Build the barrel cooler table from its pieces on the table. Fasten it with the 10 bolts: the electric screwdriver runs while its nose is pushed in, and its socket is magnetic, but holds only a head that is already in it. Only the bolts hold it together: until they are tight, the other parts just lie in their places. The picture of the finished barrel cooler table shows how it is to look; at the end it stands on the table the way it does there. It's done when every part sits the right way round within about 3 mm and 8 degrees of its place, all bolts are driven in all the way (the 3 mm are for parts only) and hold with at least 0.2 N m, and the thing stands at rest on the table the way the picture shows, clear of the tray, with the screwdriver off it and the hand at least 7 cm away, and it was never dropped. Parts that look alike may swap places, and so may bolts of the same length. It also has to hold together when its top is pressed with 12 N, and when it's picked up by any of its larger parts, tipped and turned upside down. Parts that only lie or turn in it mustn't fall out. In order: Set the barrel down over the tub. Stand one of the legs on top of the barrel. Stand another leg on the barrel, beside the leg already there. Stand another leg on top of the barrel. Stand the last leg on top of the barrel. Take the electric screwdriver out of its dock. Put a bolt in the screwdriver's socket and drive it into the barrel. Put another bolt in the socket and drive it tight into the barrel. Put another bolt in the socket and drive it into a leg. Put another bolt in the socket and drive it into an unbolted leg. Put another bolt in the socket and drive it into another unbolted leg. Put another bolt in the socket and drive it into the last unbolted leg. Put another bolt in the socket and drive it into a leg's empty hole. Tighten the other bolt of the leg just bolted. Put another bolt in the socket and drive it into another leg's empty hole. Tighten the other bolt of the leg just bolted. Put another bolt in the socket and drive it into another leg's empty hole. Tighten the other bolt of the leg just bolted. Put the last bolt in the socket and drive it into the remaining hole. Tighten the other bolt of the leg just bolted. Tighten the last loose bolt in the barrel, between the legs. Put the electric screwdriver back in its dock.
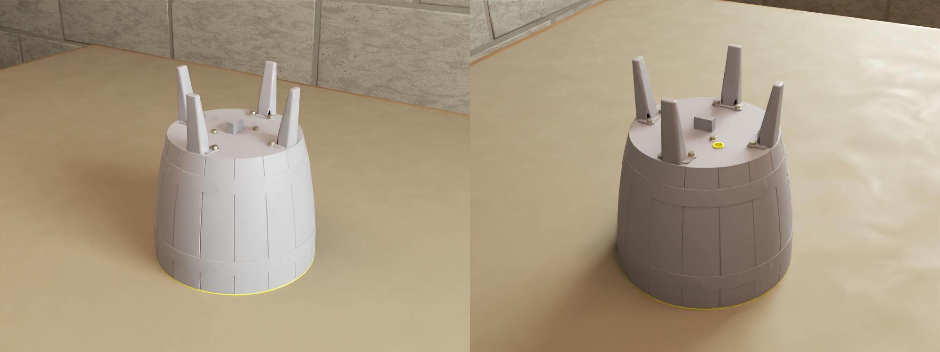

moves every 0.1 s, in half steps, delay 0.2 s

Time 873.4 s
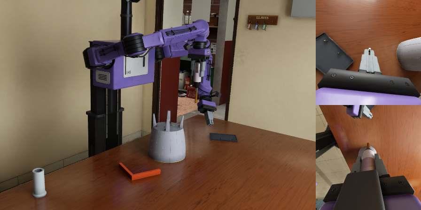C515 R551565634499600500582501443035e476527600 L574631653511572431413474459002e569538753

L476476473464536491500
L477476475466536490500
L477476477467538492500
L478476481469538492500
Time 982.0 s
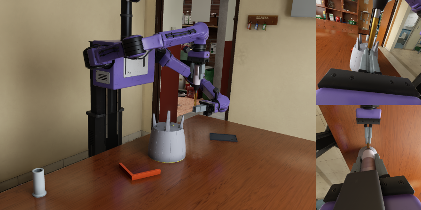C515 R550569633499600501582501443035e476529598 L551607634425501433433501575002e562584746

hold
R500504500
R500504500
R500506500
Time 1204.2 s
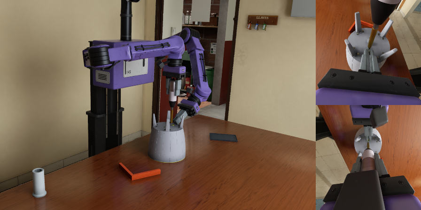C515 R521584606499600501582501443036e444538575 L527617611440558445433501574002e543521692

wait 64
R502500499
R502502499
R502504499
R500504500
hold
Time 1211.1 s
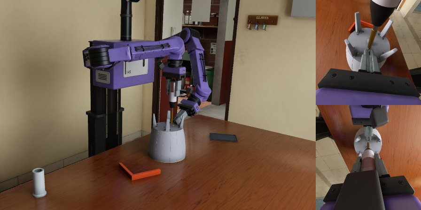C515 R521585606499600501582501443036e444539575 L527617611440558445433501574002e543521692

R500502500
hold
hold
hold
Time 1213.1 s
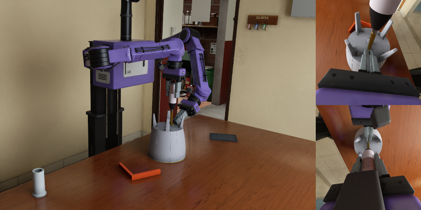C515 R521586607499600500582501443036e444540575 L527617611440558445433501574002e543521692

hold
hold
hold
hold
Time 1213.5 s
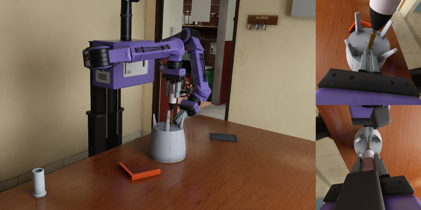C515 R521586607499600500582501443036e444540575 L527617611440558445433501574002e543521692

hold
hold
hold
hold
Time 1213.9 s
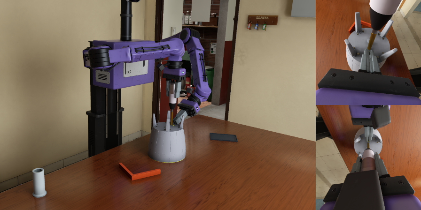C515 R521586607499600500582501443036e444540575 L527617611440558445433501574002e543521692

hold
hold
hold
R500502500
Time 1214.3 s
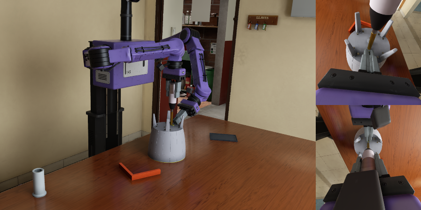C515 R521586607499600500582501443036e444540575 L527617611440558445433501574002e543521692

R500504500
R500506500
R502508499
R502510499
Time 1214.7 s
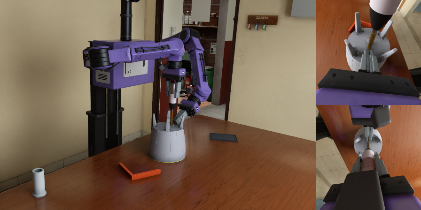C515 R521586607499600500582501443036e444540575 L527617611440558445433501574002e543521692

hold
R502506499
hold
R502506499
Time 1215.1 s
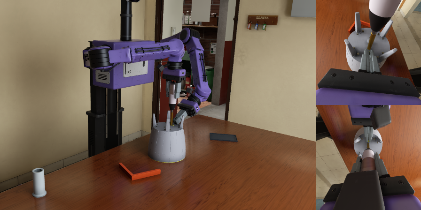C515 R521587607499600500582501443036e444540575 L527617611440558445433501574002e543521692

hold
R501506498
hold
hold
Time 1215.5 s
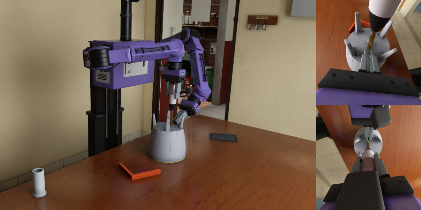C515 R521587607499600500582501443036e444540575 L527617611440558445433501574002e543521692

R502508499
hold
R500508500
R500506500
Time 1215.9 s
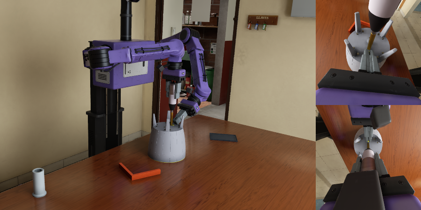C515 R521587607499600500582501443036e444540575 L527617611440558445433501574002e543521692

hold
hold
hold
hold
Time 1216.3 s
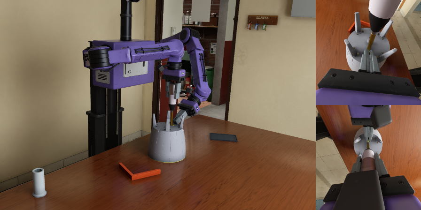C515 R521588607499600500582501443036e444540575 L527617611440558445433501574002e543521692

hold
R502508499
hold
hold
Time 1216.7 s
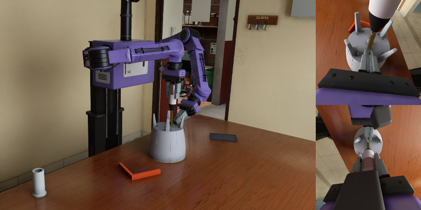C515 R521588607499600500582501443036e444540575 L527617611440558445433501574002e543521692

hold
hold
hold
R500506500
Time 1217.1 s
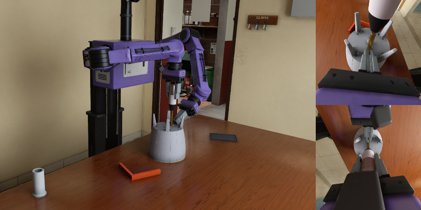C515 R521588607499600500582501443036e444540575 L527617611440558445433501574002e543521692

hold
hold
hold
hold
hold
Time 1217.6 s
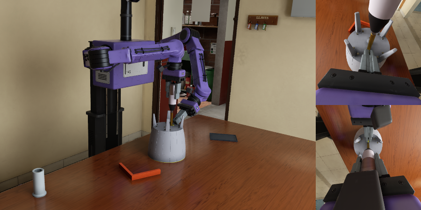C515 R520588607499600500582501443036e444540575 L527617611440558445433501574002e543521692

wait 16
R502504499
R502502499
R502498499
R502496499
R502494499
R502492499
R502488499
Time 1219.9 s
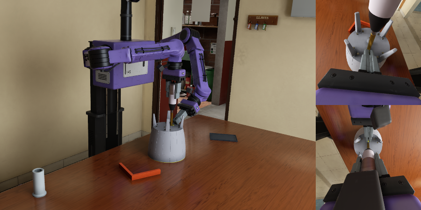C515 R521587607499600500582501443036e444540575 L527617611440558445433501574002e543521692

R500484500
R500484500
hold
hold
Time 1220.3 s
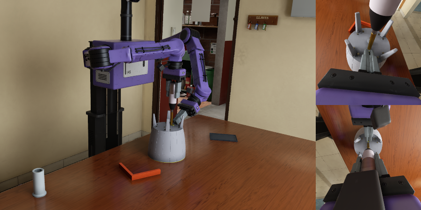C515 R521586607498600501582502443036e444539575 L527617611440558445433501574002e543521692

hold
hold
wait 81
R500478500
R501454502
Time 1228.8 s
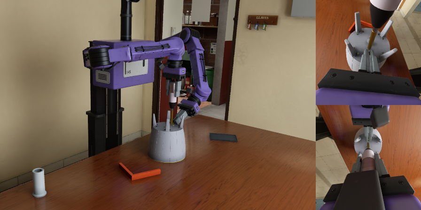C515 R521585607499600501582501443036e444539575 L527617611440558445433501574002e543521692

R501430502
R501418502
R501424502
R502438499
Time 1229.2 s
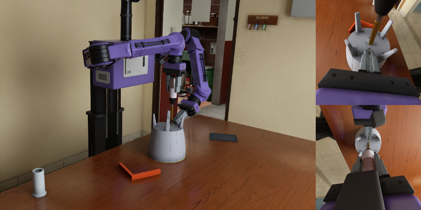C515 R521578607499600501582501443036e444536575 L527617611440558445433501574002e543521692

R502460499
hold
hold
hold
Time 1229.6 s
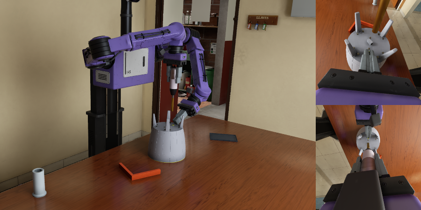C515 R521569607499600501582501443036e445531577 L527617611440558445433501574002e543521692

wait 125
R497500497 L501504502
R485502483500498500500 L509486510
R466508465499494498500 L522466521
R444512442499490498500 L546450540e504454532
R423516427499486496500 L564444562500500500506
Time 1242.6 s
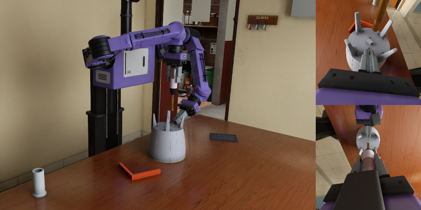C515 R520569606499600501582501443036e444530577 L527617612440558445433500574002e543520692

R412518415499484496500 L578448579
R406520411499484498500e385530487 L584454586500500500505
R407520406499482498500 L587460589
R407518404499482498500 L587462589500502500506e519472557
